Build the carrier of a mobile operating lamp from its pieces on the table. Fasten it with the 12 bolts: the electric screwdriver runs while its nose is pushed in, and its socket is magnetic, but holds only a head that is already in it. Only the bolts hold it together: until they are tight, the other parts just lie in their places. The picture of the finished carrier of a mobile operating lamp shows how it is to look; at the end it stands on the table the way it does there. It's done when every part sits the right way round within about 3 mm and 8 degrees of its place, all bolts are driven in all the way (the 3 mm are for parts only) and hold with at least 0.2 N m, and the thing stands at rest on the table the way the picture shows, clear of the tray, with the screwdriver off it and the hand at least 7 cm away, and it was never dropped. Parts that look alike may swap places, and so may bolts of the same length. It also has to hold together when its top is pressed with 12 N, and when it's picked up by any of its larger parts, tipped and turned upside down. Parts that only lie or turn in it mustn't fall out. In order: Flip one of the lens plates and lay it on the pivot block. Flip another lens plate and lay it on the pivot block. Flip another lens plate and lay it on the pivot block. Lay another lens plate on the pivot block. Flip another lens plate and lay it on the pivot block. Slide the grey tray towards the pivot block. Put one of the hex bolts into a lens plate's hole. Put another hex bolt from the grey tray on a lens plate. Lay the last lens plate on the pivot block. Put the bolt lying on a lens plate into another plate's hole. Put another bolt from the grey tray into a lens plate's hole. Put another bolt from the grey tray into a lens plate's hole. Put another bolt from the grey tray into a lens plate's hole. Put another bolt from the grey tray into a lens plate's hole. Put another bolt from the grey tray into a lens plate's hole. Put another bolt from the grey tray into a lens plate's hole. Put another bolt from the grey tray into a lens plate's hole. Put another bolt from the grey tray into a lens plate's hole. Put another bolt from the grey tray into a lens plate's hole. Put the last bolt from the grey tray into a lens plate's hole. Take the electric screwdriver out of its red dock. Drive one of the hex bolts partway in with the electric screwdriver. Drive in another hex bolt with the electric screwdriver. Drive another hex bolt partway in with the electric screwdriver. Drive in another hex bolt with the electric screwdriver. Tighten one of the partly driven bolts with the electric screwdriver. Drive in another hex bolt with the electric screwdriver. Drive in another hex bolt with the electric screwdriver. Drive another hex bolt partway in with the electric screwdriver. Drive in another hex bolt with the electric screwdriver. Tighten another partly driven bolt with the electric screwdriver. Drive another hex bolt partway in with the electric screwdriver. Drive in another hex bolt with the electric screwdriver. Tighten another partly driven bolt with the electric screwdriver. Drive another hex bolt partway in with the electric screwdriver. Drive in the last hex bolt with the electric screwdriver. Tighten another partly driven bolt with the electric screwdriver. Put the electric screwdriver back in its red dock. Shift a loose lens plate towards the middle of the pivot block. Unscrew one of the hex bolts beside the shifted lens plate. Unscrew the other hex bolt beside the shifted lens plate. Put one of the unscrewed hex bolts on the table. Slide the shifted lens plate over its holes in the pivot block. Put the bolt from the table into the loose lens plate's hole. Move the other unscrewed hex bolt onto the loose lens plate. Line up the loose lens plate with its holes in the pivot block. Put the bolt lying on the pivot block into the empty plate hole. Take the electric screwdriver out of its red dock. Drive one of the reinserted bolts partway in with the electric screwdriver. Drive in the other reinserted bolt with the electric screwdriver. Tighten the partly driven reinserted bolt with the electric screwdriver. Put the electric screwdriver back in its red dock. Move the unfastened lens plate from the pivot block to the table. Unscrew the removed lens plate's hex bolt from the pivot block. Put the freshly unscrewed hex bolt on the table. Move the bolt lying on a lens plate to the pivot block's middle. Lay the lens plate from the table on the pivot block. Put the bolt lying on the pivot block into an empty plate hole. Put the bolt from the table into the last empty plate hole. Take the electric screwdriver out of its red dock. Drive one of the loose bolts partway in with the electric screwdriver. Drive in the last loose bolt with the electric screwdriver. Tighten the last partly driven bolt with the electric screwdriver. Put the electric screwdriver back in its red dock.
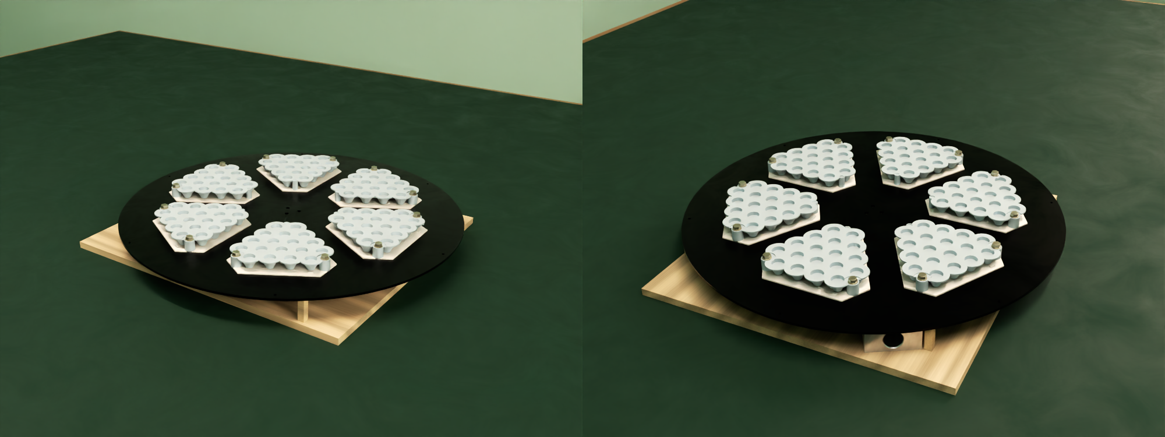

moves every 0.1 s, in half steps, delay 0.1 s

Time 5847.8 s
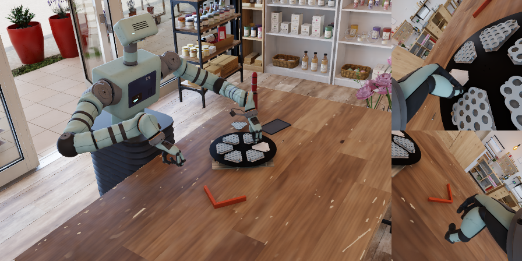C529 R463717574502600500589498454018t514518591i514560592m505536562e370683567 L555743652500600501455499589000t512463604i514457605m506464560e519709743

L486498494
L486498494
L486498494
L486498494
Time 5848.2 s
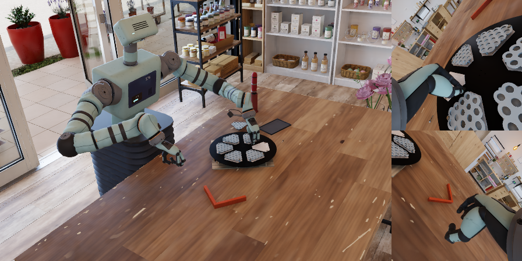C529 R463717574502600500589498454018t514518591i514560592m505536562e370683567 L552743650500600501455499589000t512463604i514457605m506464560e519710742

L487498496
L489498497
L490498498
L493498499
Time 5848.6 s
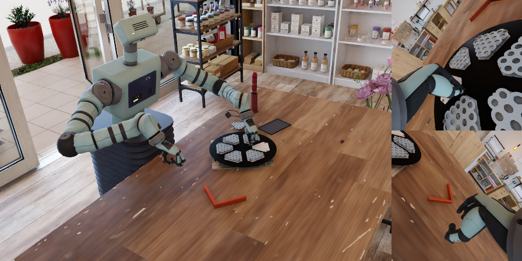C529 R463717574502600500589498454018t514518591i514560592m505536562e370683567 L550743649500600501455499589000t512463604i514457605m506464560e518710742

hold
L497498500
hold
hold
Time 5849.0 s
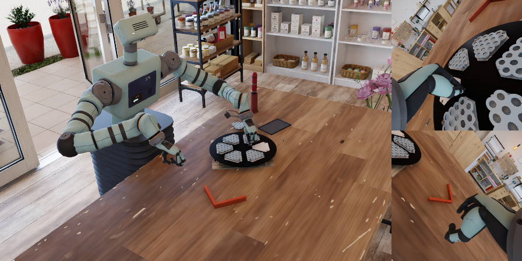C529 R463717574502600500589498454018t514518591i514560592m505536562e370683567 L549744649500600501455499589000t512463604i514457605m506464560e518710742

Le513480504
hold
hold
hold
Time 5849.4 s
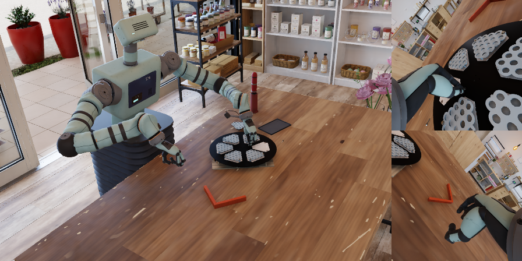C529 R463717574502600500589498454018t514518591i514560592m505536562e370683567 L549744649500600501455499589000t512463604i514457605m506464560e520708742

hold
hold
hold
hold
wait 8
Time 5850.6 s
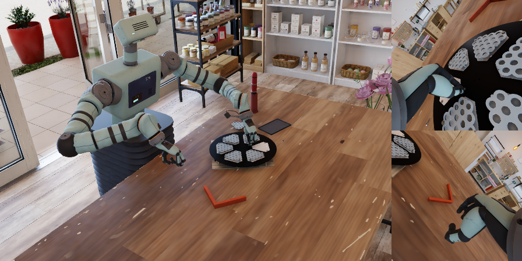C529 R463717574502600500589498454018t514518591i514560592m505536562e370683567 L549744649500600501455499589000t512463604i514457605m506464560e520708742

hold
hold
hold
hold
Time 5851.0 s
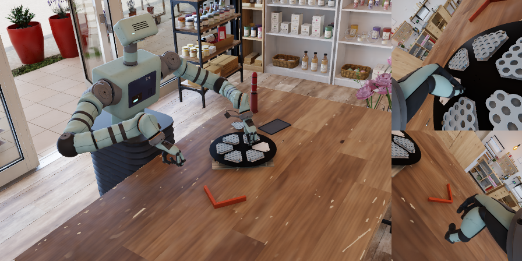C529 R463717574502600500589498454018t514518591i514560592m505536562e370683567 L549744649500600501455499589000t512463604i514457605m506464560e520708742

hold
hold
hold
hold
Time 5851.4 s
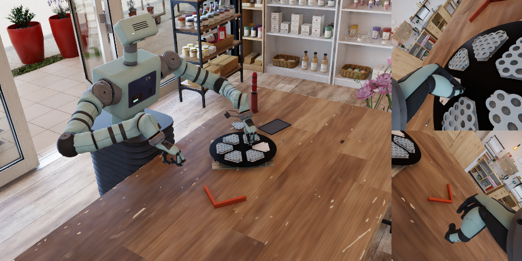C529 R463717574502600500589498454018t514518591i514560592m505536562e370683567 L549744649500600501455499589000t512463604i514457605m506464560e520708742

hold
hold
hold
hold
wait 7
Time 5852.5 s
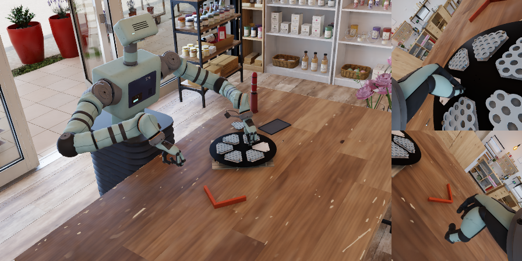C529 R463717574502600500589498454018t514518591i514560592m505536562e370683567 L549744649500600501455499589000t512463604i514457605m506464560e520708742

hold
hold
hold
hold
hold
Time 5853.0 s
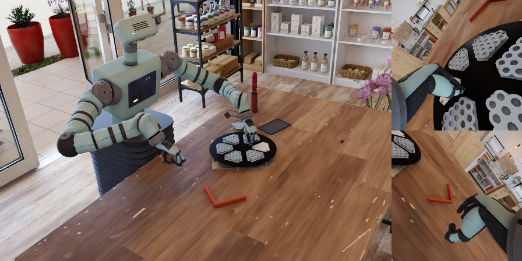C529 R463717574502600500589498454018t514518591i514560592m505536562e370683567 L549744649500600501455499589000t512463604i514457605m506464560e520708742

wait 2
L496498499
L492498497
L492498497
L492498494
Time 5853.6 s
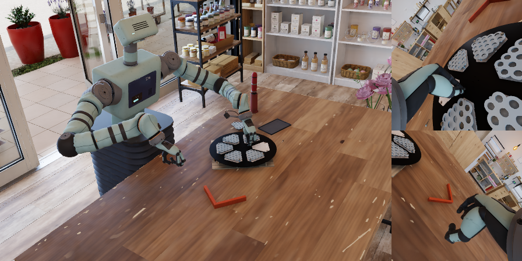C529 R463717574502600500589498454018t514518591i514560592m505536562e370683567 L548744648500600501455499589000t512463604i514457605m506464560e520708742

L490498493
L492498494
L492498494
L490498493
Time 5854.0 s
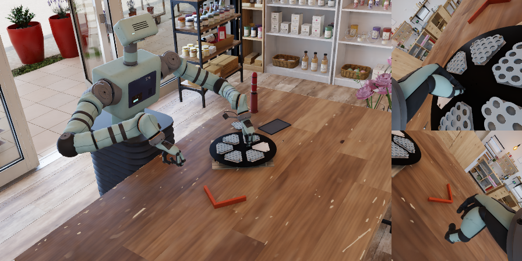C529 R463717574502600500589498454018t514518591i514560592m505536562e370683567 L546744647500600501455499589000t512463604i514457605m506464560e520708740

L493498493
L493498493
L492498494
L492498494
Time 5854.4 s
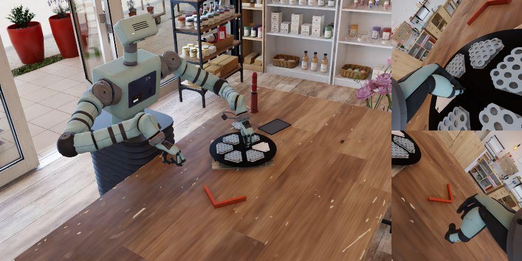C529 R463717574502600500589498454018t514518591i514560592m505536562e370683567 L545744645500600501455499589000t512463604i514457605m506464560e520709739

L492498494
L492498494
L492498494
L490498496
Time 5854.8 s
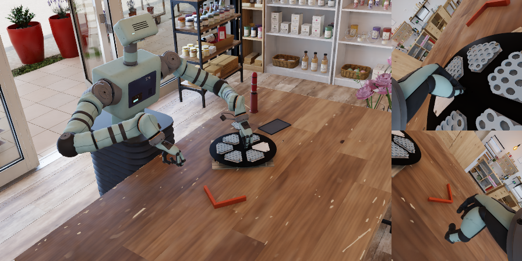C529 R463717574502600500589498454018t514518591i514560592m505536562e370683567 L543744643500600501455499589000t512463604i514457605m506464560e519709737

L492498497500502500500
L492498500500508500500
L493498501500512500500
L496498501500516500500
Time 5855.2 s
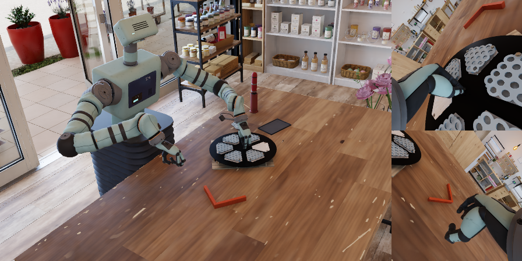C529 R463717574502600500589498454018t514518591i514560592m505536562e370683567 L542744642500600501460499592000t512463604i514457605m506464560e519709737

L497496503500520500500
L497498503500522500500
L497498503500522500500
L497498503500522500500
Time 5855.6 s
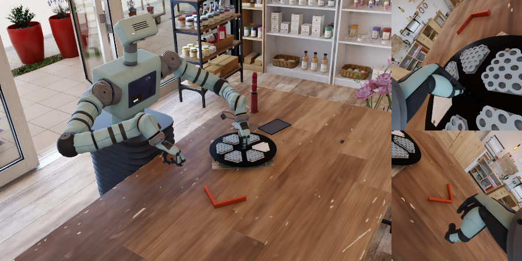C529 R463717574502600500589498454018t514518591i514560592m505536562e370683567 L541743642500600502475498597000t512463604i514457605m506464560e520707738

L497498503500522500500
L497498503499520501500
L497498503499520501500
L499498504500522500500
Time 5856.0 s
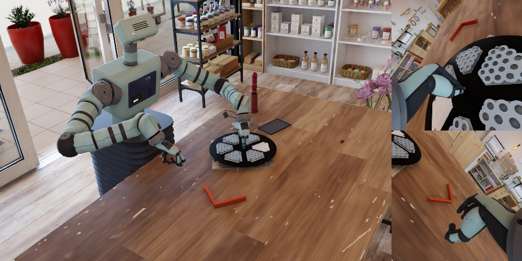C529 R463717574502600500589498454018t514518591i514560592m505536562e370683567 L540744642500600501491499600000t512463604i514457605m506464560e521707737

L499498504500522500500
L499498504500520500500
L497498503500520500500
L497498503500522500500
